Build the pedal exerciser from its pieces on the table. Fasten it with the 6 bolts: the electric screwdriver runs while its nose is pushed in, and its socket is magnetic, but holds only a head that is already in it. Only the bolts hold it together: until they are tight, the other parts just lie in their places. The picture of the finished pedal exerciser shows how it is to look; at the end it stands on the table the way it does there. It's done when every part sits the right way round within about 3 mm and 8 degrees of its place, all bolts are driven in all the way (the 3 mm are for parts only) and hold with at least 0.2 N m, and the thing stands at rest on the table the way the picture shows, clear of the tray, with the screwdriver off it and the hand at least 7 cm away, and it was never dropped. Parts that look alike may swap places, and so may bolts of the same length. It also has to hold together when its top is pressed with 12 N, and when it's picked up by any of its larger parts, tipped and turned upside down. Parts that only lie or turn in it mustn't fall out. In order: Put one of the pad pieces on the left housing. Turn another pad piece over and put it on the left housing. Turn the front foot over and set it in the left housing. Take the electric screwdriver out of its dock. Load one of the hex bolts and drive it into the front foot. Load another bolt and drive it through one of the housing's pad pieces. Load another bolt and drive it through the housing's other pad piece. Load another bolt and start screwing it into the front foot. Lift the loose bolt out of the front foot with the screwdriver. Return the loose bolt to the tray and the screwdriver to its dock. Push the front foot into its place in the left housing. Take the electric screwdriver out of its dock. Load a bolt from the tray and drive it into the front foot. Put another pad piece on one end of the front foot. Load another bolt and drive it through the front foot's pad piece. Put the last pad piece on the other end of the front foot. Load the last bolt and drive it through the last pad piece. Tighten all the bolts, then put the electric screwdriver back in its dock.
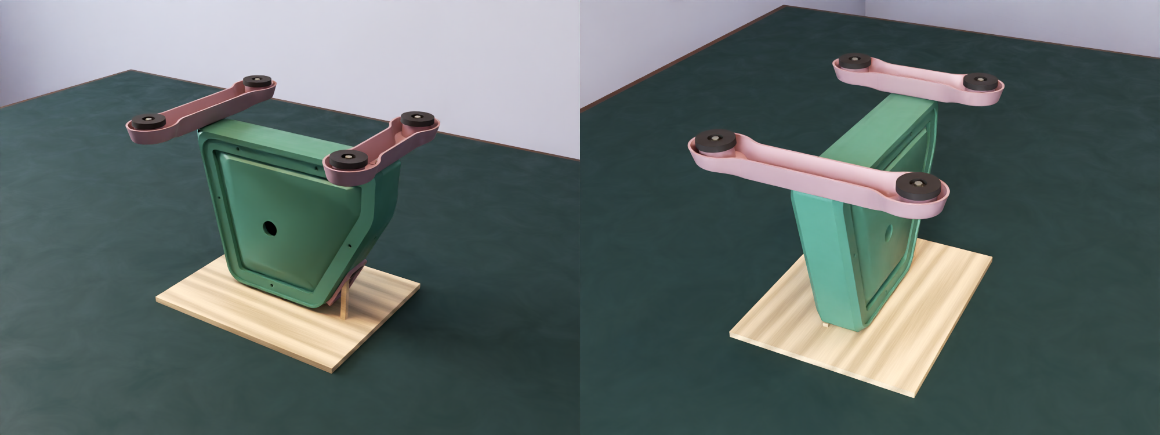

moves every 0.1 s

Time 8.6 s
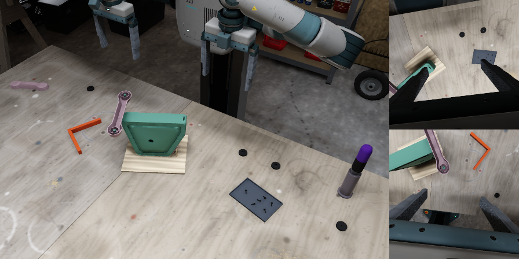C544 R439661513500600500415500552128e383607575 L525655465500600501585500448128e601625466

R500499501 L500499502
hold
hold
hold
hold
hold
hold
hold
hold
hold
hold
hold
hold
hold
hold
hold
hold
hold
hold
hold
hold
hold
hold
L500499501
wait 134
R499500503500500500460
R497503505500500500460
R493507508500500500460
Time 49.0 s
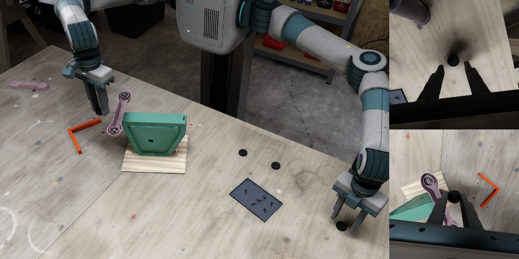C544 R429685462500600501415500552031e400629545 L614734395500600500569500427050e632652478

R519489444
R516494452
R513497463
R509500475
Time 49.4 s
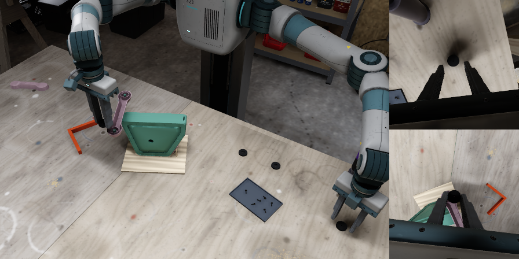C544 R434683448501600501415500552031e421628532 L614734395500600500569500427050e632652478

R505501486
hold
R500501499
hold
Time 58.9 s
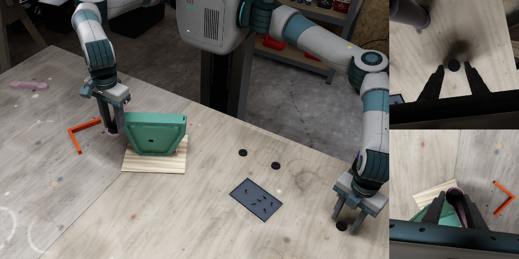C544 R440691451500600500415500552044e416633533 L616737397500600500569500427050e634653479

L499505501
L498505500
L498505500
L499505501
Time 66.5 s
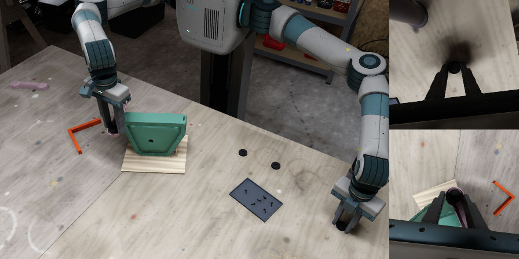C544 R440691451500600500415500552044e416633533 L615742397500600500569500427031e633655479

R500493502 L500492502
R500489502 L499487501
R501486503499500499500 L495482504500501501500
R502483504499501498465 L490477508501502503500
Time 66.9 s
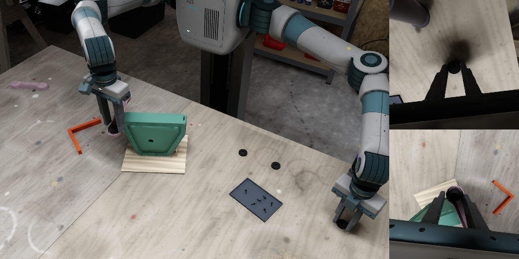C544 R441688451500600500415500552044e417631533 L614738397499600500568501427031e633654479

R504484507497502495500 L481473516503503505500
R506486510495503492500 L472470524505505508500
R509490514493504489500 L462468531507506511500
R512494517492505486500 L454467537508508514500
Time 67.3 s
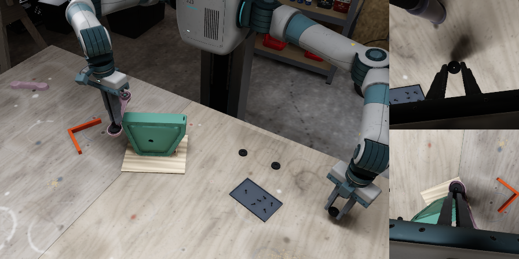C544 R442685453506600496416508554008e411630537 L608731402493600504565508424031e636652482

R515496520491506483500 L450466540509509517500
R518496522491507481500 L448466542509509518500
R519495524491507480500 L448465543509509519500
R519495525491507480500 L446464544509509519500
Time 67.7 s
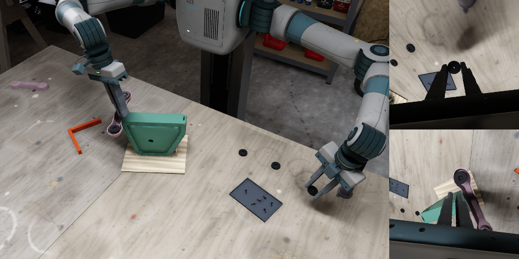C544 R447684459524596485423528558008e396635546 L592721414476596514555525420031e640651485

R519495525491506479500 L444466544508510519500
R519494524491506479500 L441468544508510520500e503497503
R520494524492506479500 L440471545507509520500
R519494524492506479500 L440472545507508520500
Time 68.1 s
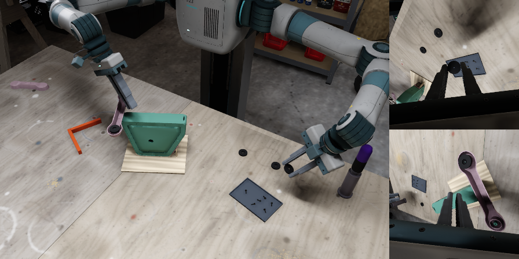C544 R453682467542587474436549559008e384643557 L574711428460588525540541418031e642650487

R519494524492506478500 L440473545507508520500
R517494524493505478500 L440473545506508521500
R516493525493505478500 L440473545506508521500
R515493525493504478500 L440473546505507522500
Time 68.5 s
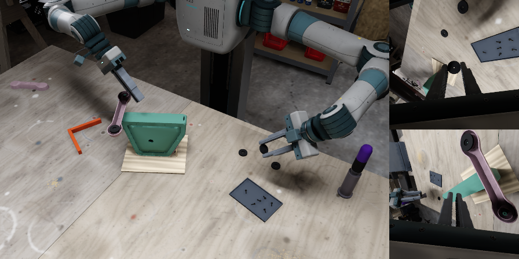C544 R459680475560571463455568558008e376653568 L553702443443574535520554418031e643651488

R515492525493504478500 L440473546505507522500
R515492525493504478500 L440474546505506522500
R515491524494504478500 L440474546504506522500
R516492524494503478500 L440474546504505522500
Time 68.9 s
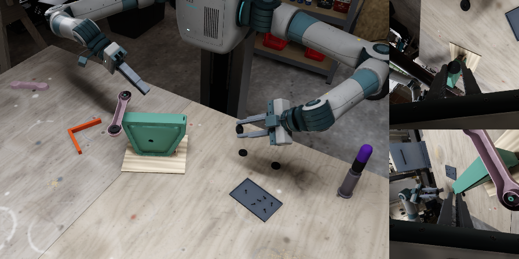C544 R464678482573552455475580554008e370665579 L535694457431558543501560420031e643652488

R516492525494503478500 L440473546504505522500e493503493
R516493525494503478500 L441473547504504522500
R516492526494502477500 L441474547503504522500
R515491525494502477500e500542529 L442475547503503523500
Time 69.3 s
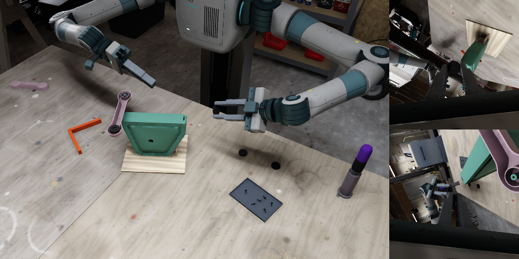C544 R469676489581531451497587549008e368677589 L517686471422540548483561422031e641653486

R516490524494501478500 L442475545503503523500e482510485
R516490523495501479500e505541523 L442475544503502523500
R517491520495501481500 L443474543503502522500e474512479
R517494516496501483500 L445476542502501521500
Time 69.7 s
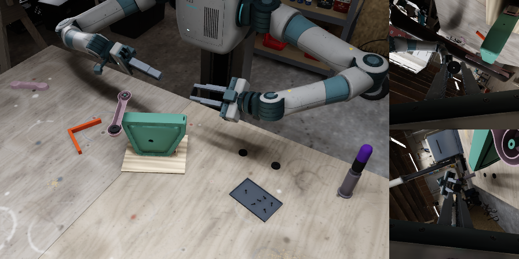C544 R474674496585510448517588545008e369689597 L499678484416519552467557425031e635657481

R517495509497500487500 L450478538502501519500
R516495503498500491500 L457481533502500517500
R514498499 L468486525502500513500
R511499497 L478490517501499510500
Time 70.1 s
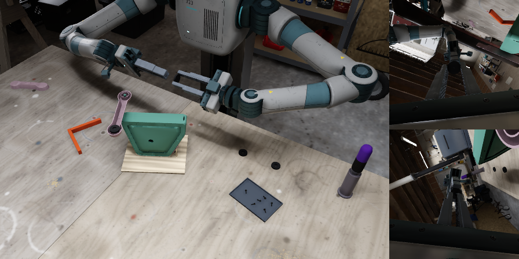C544 R479673497585500448526587543008e372697597 L486673494415503552457552426031e627662475

R507500498 L487494510
hold
L498498503500500501500
hold
L500499502
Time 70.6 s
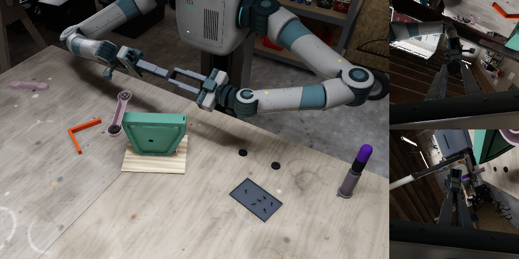C544 R480673496585500448526587543008e373697596 L484672496415500552455550426031e625665474

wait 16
R501499502
R503498502
R505497502
R506497502
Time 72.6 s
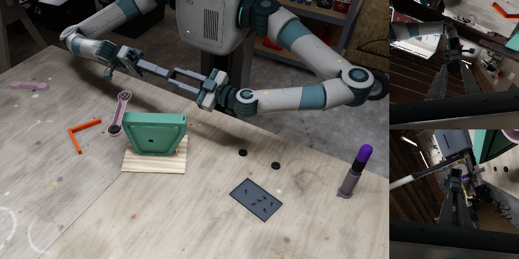C544 R481672496585500448526587543008e372696595 L484672496415500552455550426031e625665474

R507498501
R507499499
R507498498
R507498497
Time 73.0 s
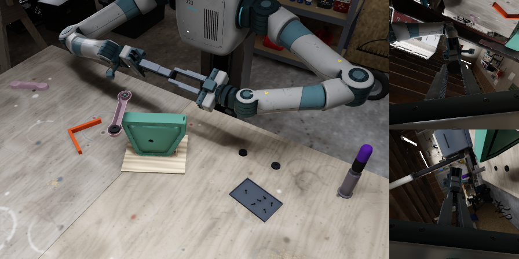C544 R483672496585500448526587543008e373695593 L484672496415500552455550426031e625665474

R507499497
R500499501
R499499503
hold
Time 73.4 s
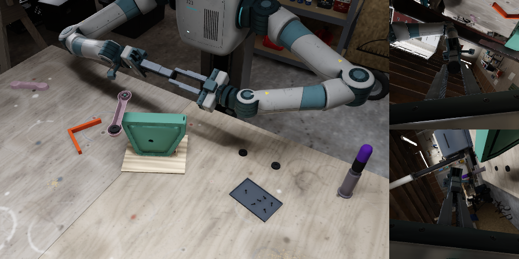C544 R484672495585500448526587543008e373695593 L484672495415500552455550426031e625665474

hold
hold
hold
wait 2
R500499501500500500534
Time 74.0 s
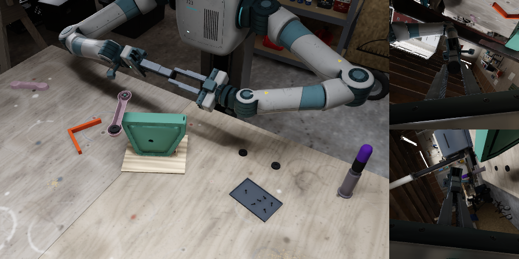C544 R483672496585500448526587543008e373695593 L484672496415500552455550426031e625665474

R501500502
hold
hold
R501499501
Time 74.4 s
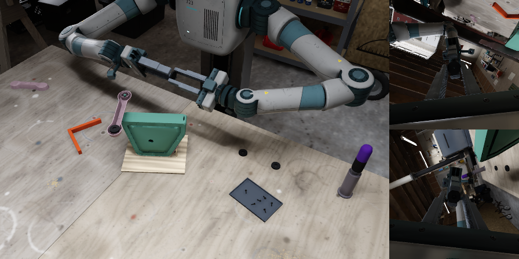C544 R484672496585500448526587543042e373695593 L484672496415500552455550426031e625665474

R503499499
R504498498
R504499499
hold
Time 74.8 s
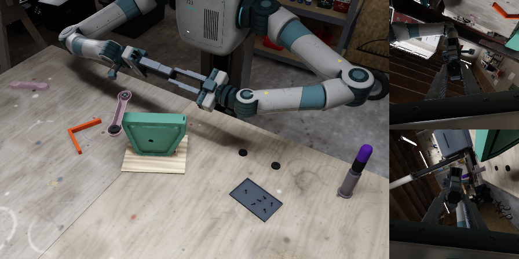C544 R485672495585500448526587543042e373695592 L484672496415500552455550426031e625665474

R501499501
hold
R500499501499500500460
R500499501500500500460
R500499501500500500490
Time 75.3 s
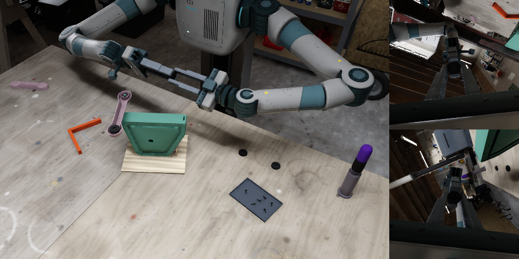C544 R485672495585500448526587543031e373695592 L484672496415500552455550426031e625665474

R500499502500500500490
R500499502500500500490
hold
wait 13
L500499501500500500519
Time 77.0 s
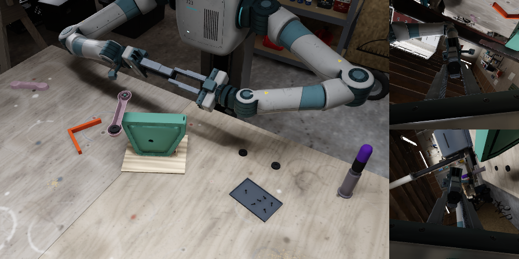C544 R485672495585500448526587543031e373695592 L484672496415500552455550426031e625665474

hold
hold
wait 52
L501499501
R498498502 L503499500
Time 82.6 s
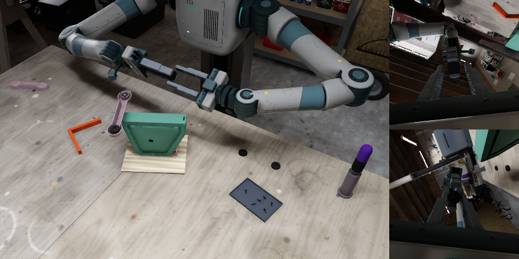C544 R485672495585500448526587543031e373695592 L484672496415500552455550426050e625665474

R496498502 L505499499499500500500
R493499503500500501500 L508499497
R490500504502500503500 L510500495496500501500
R485501504504500507500 L512500494491500503500
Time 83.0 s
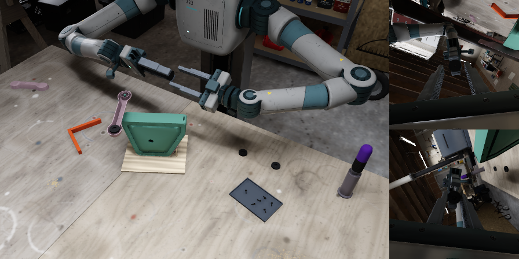C544 R483672496585501448525587543031e372695593 L486672494415500552455550426050e627664475

R481502503507500512500 L512501495483501505500
R478504501510500517500 L510501496475501508500
R474505499513500522500 L507502498467502510500
R472507497516500525500 L504502500461503513500
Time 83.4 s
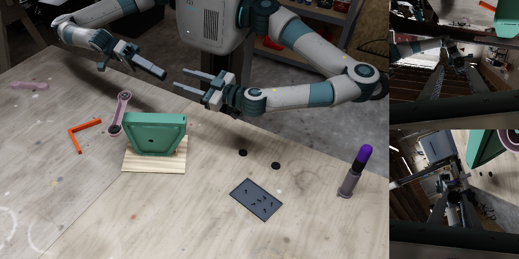C544 R477673496584519449512585551031e368683593 L489672493415506552451528417050e629663477

R470508496517500528500 L502502501456505514500
R468508495518500529500e497434478 L501503501454507515500
R467507496518500529500 L501503501454508514500
R466507497518500529500 L501504502454510514500
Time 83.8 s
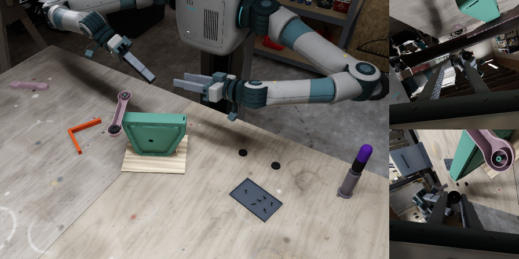C544 R467676494574551456488574566031e366663588 L490674493416518552446480419050e629662477

R465507498518500530500 L502503502454511514500
R464506499518500530500 L502503502454512514500
R464505499517500530500 L502503502455514514500
R464504499517501530500 L502503501455516514500
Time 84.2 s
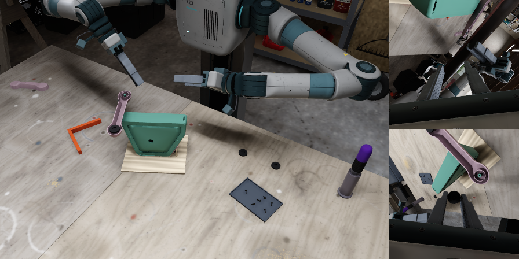C544 R455679493550581470465550579031e369646579 L490675493419532550444433452050e628660476

R464504499517501530500e525451467 L502503501456517514500e492494494
R463503499518501530500 L502503501456518513500
R464503499517500528500 L502502502457520513500
R467503500516500526500 L502502502457521512500
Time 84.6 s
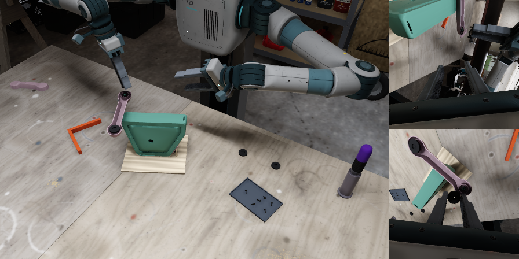C544 R443680492522597487455522586031e377632569 L491676493424544547451413501050e626658474

R472505500514500523500 L502502502458523512500
R477506500511500519500 L502503502458524512500
R484506500508500514500 L502503501459526511500
R490505500 L501503501460527511500
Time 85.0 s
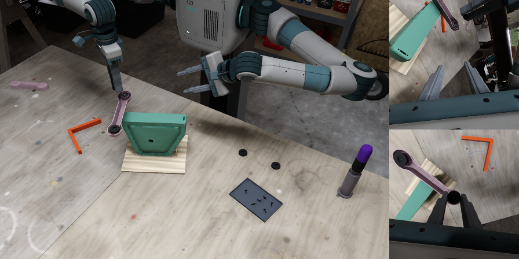C544 R436682491502600499452502588031e385625561 L492677493429556544469420551050e623658472

R495504501502500504500 L501503501461528510500
L502503501461529510500e484495491
Re501499499 L502502501462530509500
L503502501463532509500
